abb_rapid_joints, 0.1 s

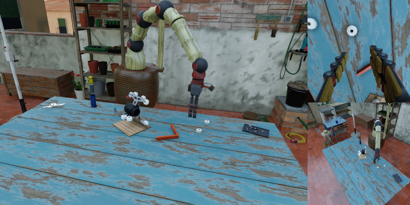R joints -49 35 29 71 -1 45 149, 472 507 139, 0 -2 -100, 99 -15 1, 50. Torso joints 273. Base. Camera 1550 519 664, -89 -21 -41, -24 97 2
MoveAbsJ [-49.2,35.3,28.9,71.4,-0.6,44.5,148.9], vmax, fine, tool0;
g_MoveTo 50.1;
Set_torso [273.3];
Set_base [0.0,0.0,0.0];

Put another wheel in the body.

MoveAbsJ [-51.2,40.2,28.4,67.4,0.0,43.7,150.1], vmax, fine, tool0;
g_MoveTo 49.6;
